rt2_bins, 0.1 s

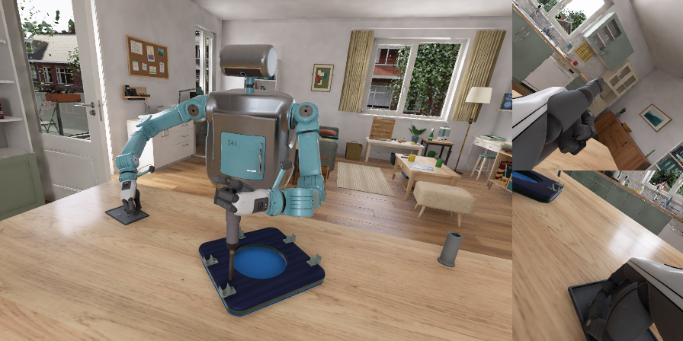R 399 -328 3, -7 25 -97, 93 38 3, 0, tips 18 40 106, 19 52 108, 7 45 64. L 642 109 279, 0 -100 8, -100 0 -3, 0, tips 65 -95 80, 22 -33 65, 5 -30 62. Base. Camera 1108 356 497, -91 -27 -30, -31 95 7

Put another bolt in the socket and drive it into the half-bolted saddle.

0 128 128 131 128 128 128 255 128 128 128 128 128 129 128 128 128 128 128 128 128 128 128 255 128 128 128 128 128 128 128 128 128 128 128 128
